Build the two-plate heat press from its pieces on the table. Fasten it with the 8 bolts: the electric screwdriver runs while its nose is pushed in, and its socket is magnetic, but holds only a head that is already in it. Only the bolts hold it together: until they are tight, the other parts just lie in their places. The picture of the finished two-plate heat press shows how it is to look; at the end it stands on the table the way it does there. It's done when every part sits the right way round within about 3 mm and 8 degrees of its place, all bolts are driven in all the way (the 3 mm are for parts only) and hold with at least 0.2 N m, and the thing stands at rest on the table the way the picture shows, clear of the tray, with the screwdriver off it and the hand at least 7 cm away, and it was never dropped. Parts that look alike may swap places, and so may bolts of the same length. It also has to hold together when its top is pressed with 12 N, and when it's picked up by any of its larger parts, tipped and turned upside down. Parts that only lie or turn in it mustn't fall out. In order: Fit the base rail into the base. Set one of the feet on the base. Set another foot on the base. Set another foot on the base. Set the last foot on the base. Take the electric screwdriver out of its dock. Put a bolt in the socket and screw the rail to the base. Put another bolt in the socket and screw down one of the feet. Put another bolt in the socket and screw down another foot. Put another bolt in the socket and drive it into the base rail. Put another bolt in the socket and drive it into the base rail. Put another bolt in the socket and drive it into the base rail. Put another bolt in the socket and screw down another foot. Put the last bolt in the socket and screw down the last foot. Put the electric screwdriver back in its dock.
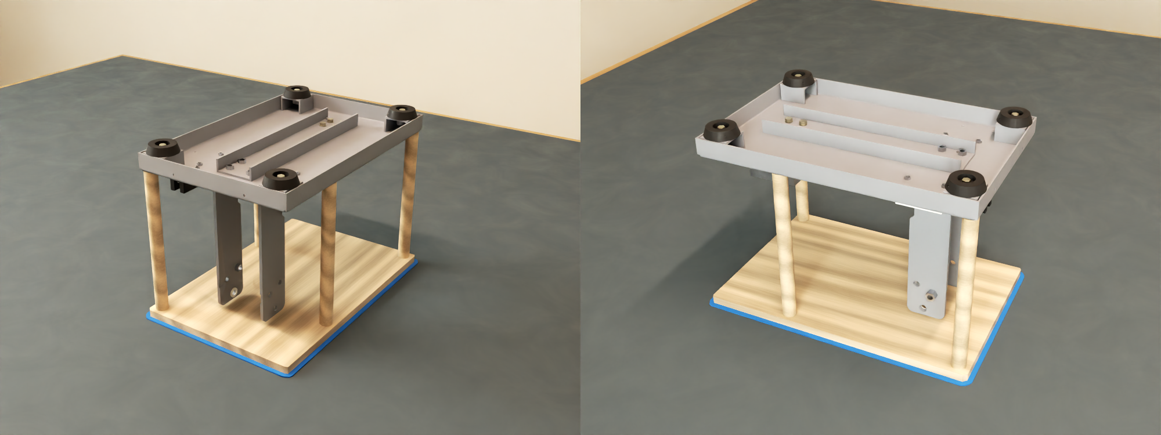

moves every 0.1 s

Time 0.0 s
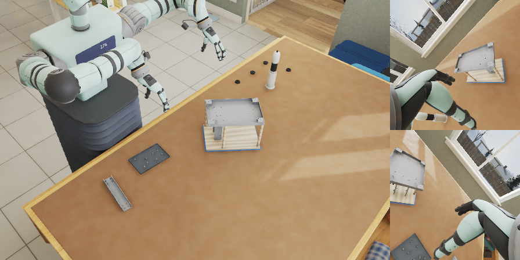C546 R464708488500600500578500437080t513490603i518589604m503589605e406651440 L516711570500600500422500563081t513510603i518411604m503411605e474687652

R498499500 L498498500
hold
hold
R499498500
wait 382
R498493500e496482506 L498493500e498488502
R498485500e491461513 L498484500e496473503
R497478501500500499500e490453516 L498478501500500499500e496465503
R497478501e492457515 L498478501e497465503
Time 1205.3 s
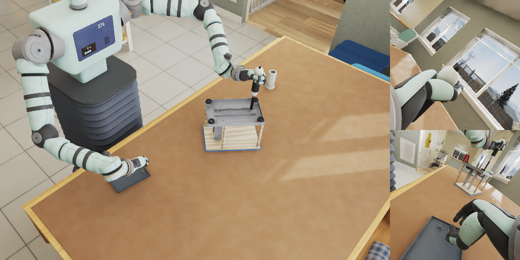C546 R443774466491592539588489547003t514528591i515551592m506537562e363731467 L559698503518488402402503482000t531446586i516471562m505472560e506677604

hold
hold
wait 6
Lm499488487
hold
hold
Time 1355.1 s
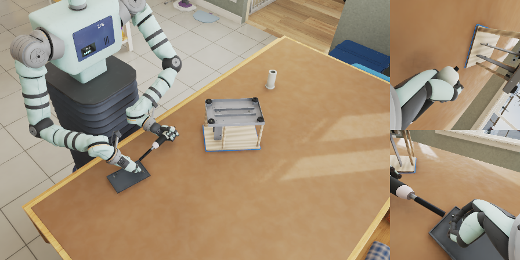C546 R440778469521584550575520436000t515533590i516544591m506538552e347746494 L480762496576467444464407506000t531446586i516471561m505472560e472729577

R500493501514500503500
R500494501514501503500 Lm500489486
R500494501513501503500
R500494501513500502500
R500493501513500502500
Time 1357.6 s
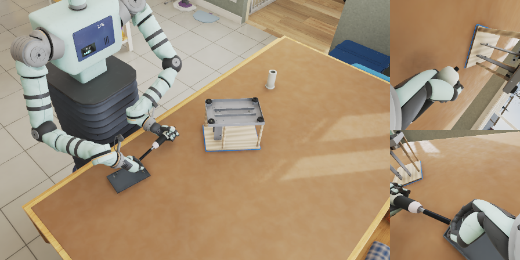C546 R442774472516563576572545447000t515534590i516544591m506538552e352743486 L480762496576467444464407506000t531446586i516471561m504472560e472729577

R500498501495497504500
R500496501491494506500 Li502491480
R501496500489493508500
R501497501489493508500e511496492 Lm501488487
R501497501491494507500
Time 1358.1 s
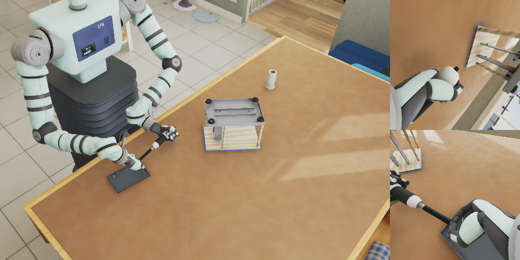C546 R442774472501575566572545447000t515534590i516544591m506538552e356741482 L480762496576467444464407506000t531446586i517471561m505472560e472729577

R500497501494496505500t502505497
hold
R500498501497500498500
R500498502495501494500i501496497
R499498502492502491500
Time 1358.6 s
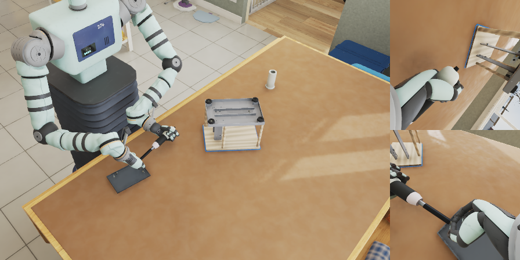C546 R442773472499581559573541445000t515534590i516544591m506538552e356742482 L480762496576467444464407506000t531446586i517471561m505472560e472729577

R499498502489502489500
R499498502488502488500
R499498502489503488500 Li501491480
R499498502489503488500 Lt498491494m500488487
R499498503488502488500
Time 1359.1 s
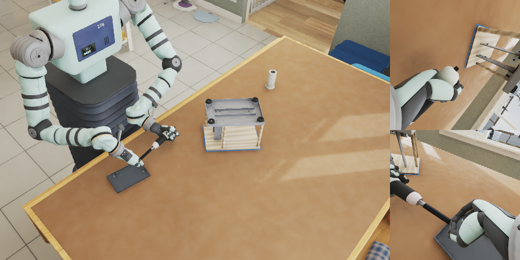C546 R443773471520589541576512436000t515534590i516544591m506538552e346745491 L480762496576467444464407506000t531446586i517471561m505472560e472729577

R499499503488502488500
R499499502489503488500
R499499502489503487500 Lm499488487
R499499502488502487500
R499499502488502488500
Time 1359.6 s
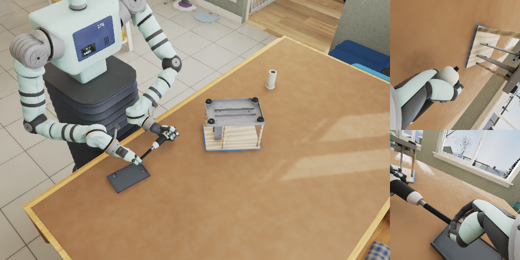C546 R443773471542589520572480434000t516534589i516544591m506538552e338747501 L480762496576467444464407506000t531446586i516471561m504472560e472729577

R499500502489503488500t500505498
R499500502489503488500
R499499502488503489500
R500499502490503495500
R500498502494503503500i501495497 Lm501488487
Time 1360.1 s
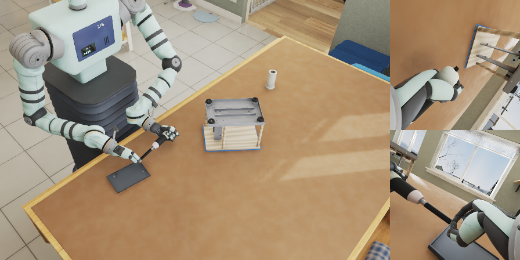C546 R443773471558582499563455437000t516534589i516544591m506538552e335748513 L480762496576467444464407506000t531446586i516471561m504472560e472729577

R501497502501502509500e508502499
R501497501507500512500
R501498500510498513500
R500497500511497513500
R500497500511497512500
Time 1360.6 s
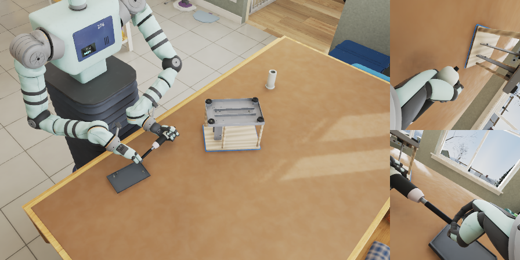C546 R443773472539591510571476434000t515535589i516544591m506538552e340749507 L480762496576467444464407506000t531446586i516471561m505472560e472729577

R501497500511498512500
R501497500511498513500t501502499i500497498m500500501
R500498500511497513500m500499502
R500498500511497512500t500502499m500499503 Lt497491494
R501498500511498512500i500498499
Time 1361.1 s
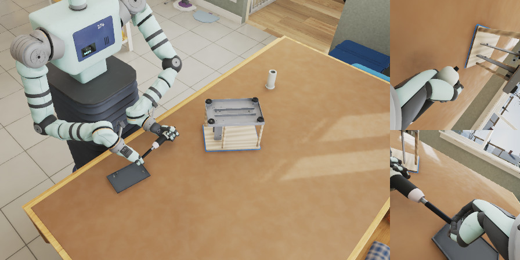C546 R443773472517594531576507436000t515535589i516544591m506537554e350748499 L480762496576467444464407506000t531446586i516471561m505472560e472729577

R501498500511498513500
R501498500511497513500m500500501
R501499500511497512500i501497499
R501499500511498512500t501503499
R500498500508498510500t501504498i501496498m500500499 Lm500489487
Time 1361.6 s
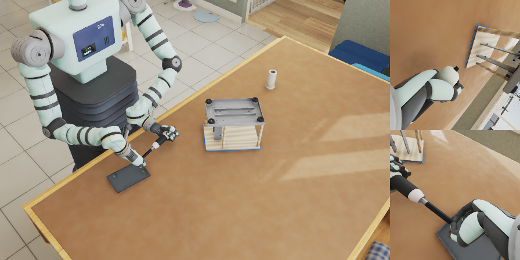C546 R443773472494586550574538444000t515535590i516544591m506537556e362745491 L480762496576467444464407506000t530446586i516471561m505472560e472729577

R500498500505498507500
R499498500t500503499i500497499
R499498500501500501500m500500501
hold
hold
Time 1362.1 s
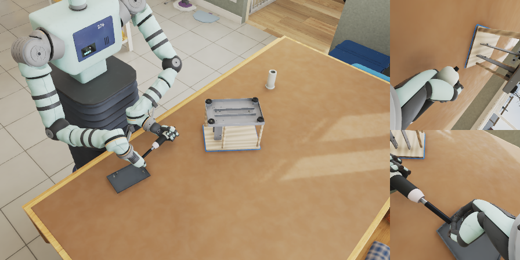C546 R442773472487583555572546448000t515535590i516543592m506537555e365744489 L480762496576467444464407506000t530446586i516471561m505472560e472729577

Rt501504498i501496498
Rt501505497i501496497
Rm500500499
Rt500504498i500497498
hold
Rm500500501
Rt500502499i500499499m500500504 Lm499489487
R500498501t500499500i500501500m500500502
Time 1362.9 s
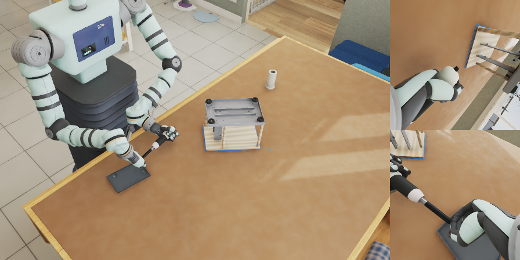C546 R442773472487583555572546448000t514535590i516544592m506537557e365744489 L480762496576467444464407506000t530446586i516471561m504472560e472729577

R499498500t500494500i499506500m500500502
R497498498t500493501i499507500m500500502
R495499495500500499500t500494500i499507500 L499497501m500489487
R492501491499500497500 L498496501
R492503489496501494500i500501500m499500502 L496494501m501489487
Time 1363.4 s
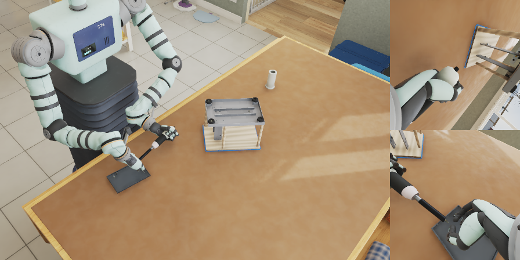C546 R440774468490584554573543447003t514528590i515551592m506537559e363744488 L479761496576467444464407506000t530446586i516471561m504472560e472729577

R495504488493503490500m499500503 L493490501
R498503488492503487500m500500502 L490488501e501497496
R501500488491503486500m500500502 L490487502
R503499487491503486500 L490487502
R504497485491503486500 L491487501
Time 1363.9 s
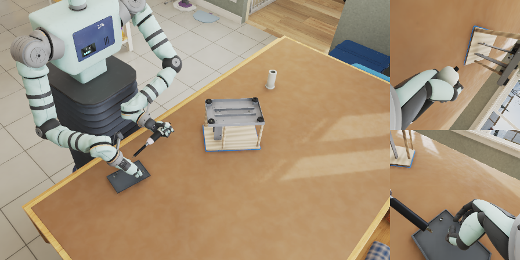C546 R441775461511590541577518439003t514528590i515551592m505536562e354746492 L475756497576467444464407506000t530446586i516471561m505472560e473728576

R503496486491503487500 L492488501
R503495489493503490500 L493490501
R502495493495502493500 L495493501
R501497497 L498496501t498491494
hold
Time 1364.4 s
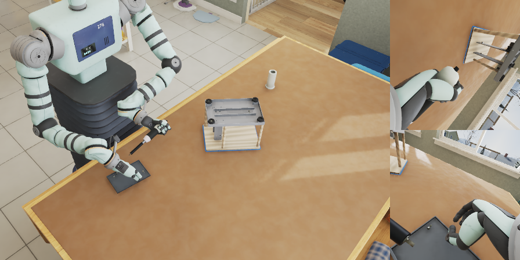C546 R443774455527591530576499435003t514528590i515551592m505536563e350747494 L472753497576467444464407506000t530446586i516471561m505472560e472728575

hold
hold
Li502491480
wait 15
Li501491480
hold
hold
hold
hold
hold
hold
hold
hold
hold
hold
hold
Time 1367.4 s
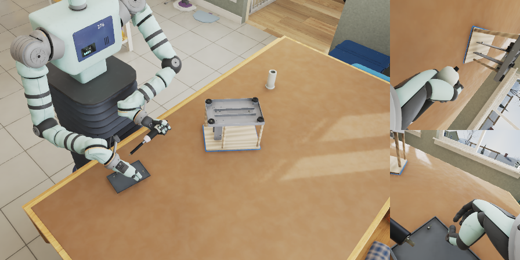C546 R443774455527591531576499435003t514528590i515551592m505536563e350747494 L472753497576467444464407506000t531446586i516471561m505472560e472728575

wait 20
Li502491480
hold
hold
hold
hold
hold
hold
hold
hold
hold
hold
Li501491480
hold
hold
hold
hold
hold
hold
hold
hold
hold
hold
hold
hold
hold
hold
hold
hold
hold
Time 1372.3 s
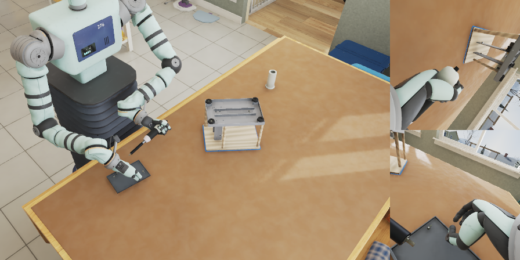C546 R443774455527591531576499435003t514528590i515551592m505536563e350747494 L472753497576467444464407506000t531446586i516471561m505472560e472728575

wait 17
Li502491480m499489487
hold
hold
hold
Lm500489487
hold
Lm501489487
hold
hold
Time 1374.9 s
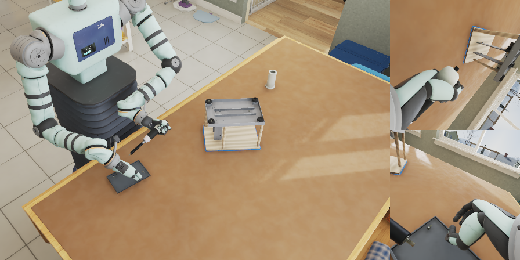C546 R443774455527591531576499435003t514528590i515551592m505536563e350747494 L472753497576467444464407506000t531446586i517471561m505472560e472728575

hold
hold
hold
Li501491480
hold
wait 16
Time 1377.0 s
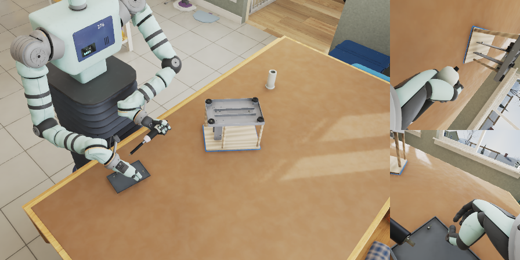C546 R443774455527591531576499435003t514528590i515551592m505536563e350747494 L472753497576467444464407506000t531446586i516471561m505472560e472728575

hold
Lt498491494
hold
hold
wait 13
L502495504
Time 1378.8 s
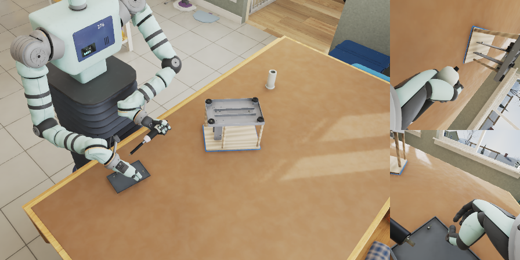C546 R443774455527591531576499435003t514528590i515551592m505536563e350747494 L472753497576467444464407506000t531446586i516471561m505472560e472728575

L505492508e509495504
L512485516
R500498501 L519478523i502491480
L522470526501500499500e528484522
L523463525502500497500
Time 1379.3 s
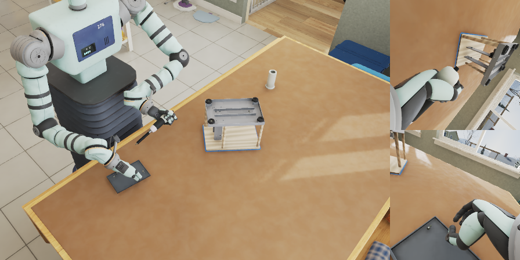C546 R443774455527591531576499435003t514528590i515551592m505536563e350747494 L478746504576468443465407506000t531446586i517471561m505472560e482723583

R500498501500496499500 L521457519504501494500e526477515
R501498502500491499500 L516452511507502490500
R502498502500486499500 L512449504508502488500e519473501
R503499502500482499500 L511447501509502488500
R503499502499481498500 L510447500510503487500e517468497
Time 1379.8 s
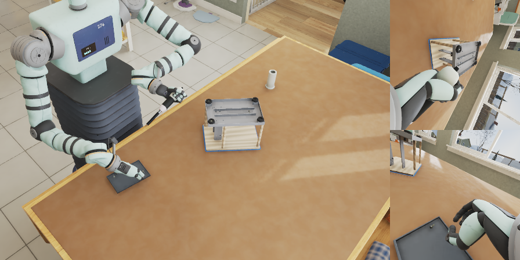C546 R444774456522591535587498452003t514528590i515551592m505536563e350744487 L488719511567464435449414495000t531446585i517471561m505472560e494709587

R503498502499481498500 L509448501509503487500
R504497503500481498500 L510447501509503487500i501491480m499489487e515465500
R503497503500481499500 L510447501510503487500
R503498503500481499500 L515453501510503487500
R504499503500481498500 L524461500510503487500e511471519
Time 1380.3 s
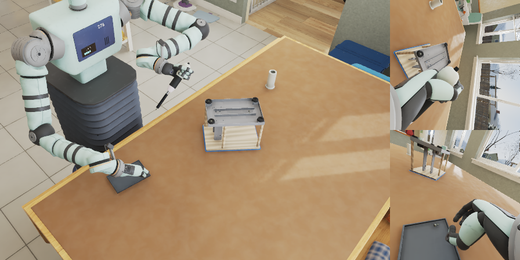C546 R446774457511591541599495486003t514528590i515551592m505536563e355739477 L494692510553463423429432484000t531446586i516471561m504472560e503690589

R504498503499481498500 L535473499510503486500
R503498504499482499500 L544485499510503487500m501489487
R503498504500482499500 L549493500510504488500e505489535
R504497504500481499500 L551497500510504488500
R504498503499481499500 L552498499511504487500
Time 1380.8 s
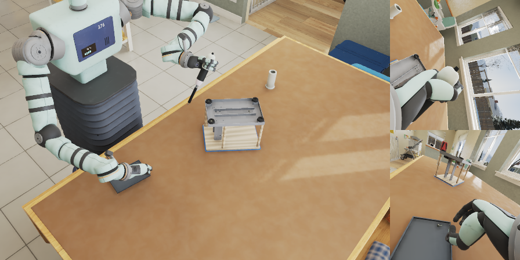C546 R448774459498591542597492522003t514528590i515551592m505536563e364734471 L518684509539467414413456478000t531446585i516471561m505472560e506682606

R503498503499481498500 L551498499511504488500e500489520
R503498503500481498500 L550498500510503488500
R503498503500481499500 L550498500510503488500
R503498504499481499500 L549504499511504488500
R503498504499482499500 L548512499512504487500e500501498
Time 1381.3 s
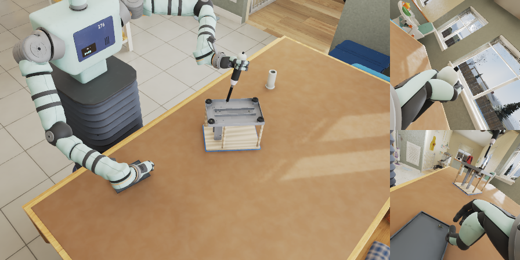C546 R450774460487591538583489555003t514528590i515551592m505536563e377727467 L545685507526477406404482478000t531446585i516471561m505472560e506679613

R503498504499483499500 L541521500511503488500t497491495
R502498503500485499500 L531528502510503489500
R500498502500491499500 L520525502508502491500
L511517501505501495500
L504509500503500498500
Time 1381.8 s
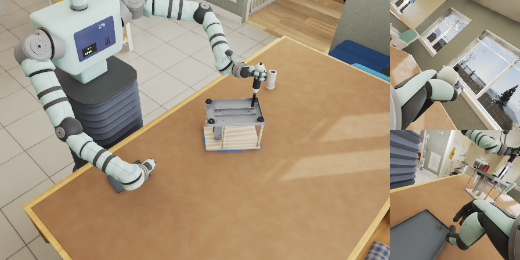C546 R451774461480592534569488571003t514528590i515551592m505536563e386722467 L561697507518487402402503482000t530446586i516471561m505472560e505685610

R498498500 L500502500502500499500
L498499500
hold
hold
hold
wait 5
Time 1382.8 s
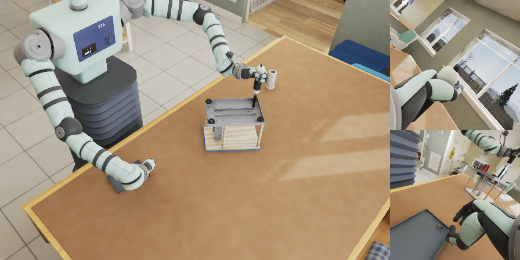C546 R451774461480592534569488571003t514528590i515551592m505536563e386722467 L561699506518489402402504482000t530446586i516471561m505472560e505685609

hold
hold
Lt498490493
hold
Li502491480
hold
hold
Lt498491494
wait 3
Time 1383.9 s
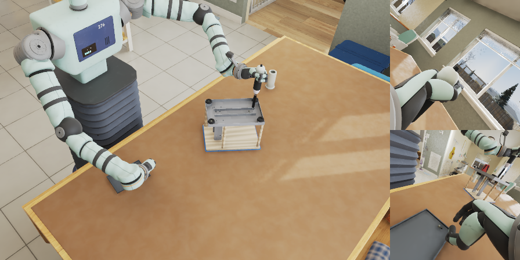C546 R451774461480592534569488571003t514528590i515551592m505536563e386722467 L562699506518489402402504482000t531446586i517471561m505472560e505685609

hold
hold
hold
hold
hold
hold
Li501491480
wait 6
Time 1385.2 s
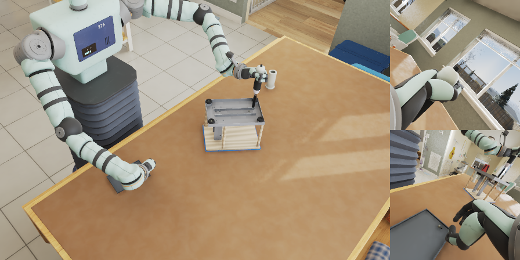C546 R451774461480592534569488571003t514528590i515551592m505536563e386722467 L562699506518489402402504482000t531446586i516471561m505472560e505685609

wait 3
Lm499488488
hold
hold
Lt497491494
hold
Lm501489487
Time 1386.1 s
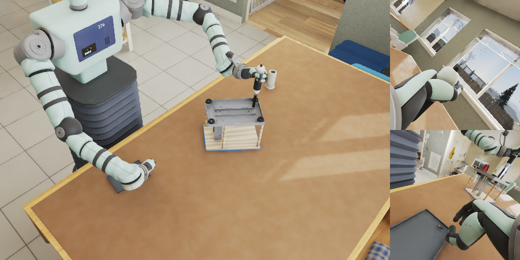C546 R451774461480592534569488571003t514528590i515551592m505536563e386722467 L562699506518489402402504482000t530446586i516471561m504472560e505685609

hold
hold
hold
hold
hold
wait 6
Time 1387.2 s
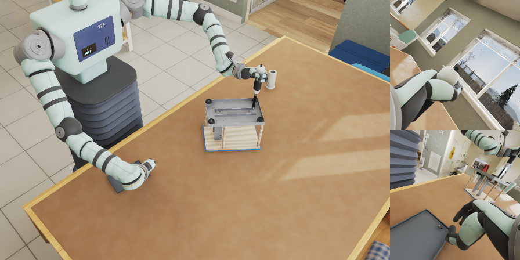C546 R451774461480592534569488571003t514528590i515551592m505536563e386722467 L562699506518489402402504482000t530445586i516471561m505472560e505685609

hold
hold
Li502491480
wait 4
Lt498491494
hold
hold
